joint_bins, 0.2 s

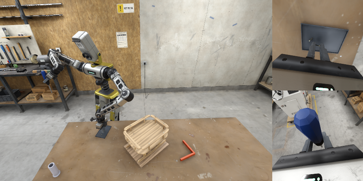R joints 140 46 -123 130 -102 108 -54, 402 -304 438, 43 -67 -60, -84 -54 0, 32. L joints 64 61 -104 109 63 -60 -23, 342 280 31, 0 0 -100, -98 -19 0, 16. Torso joints 473. Base. Camera 880 1003 944, -72 -47 -51, -52 85 -4

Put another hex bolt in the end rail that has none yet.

128 128 128 128 128 128 128 51 130 129 124 131 126 129 86 0 128 128 128 128
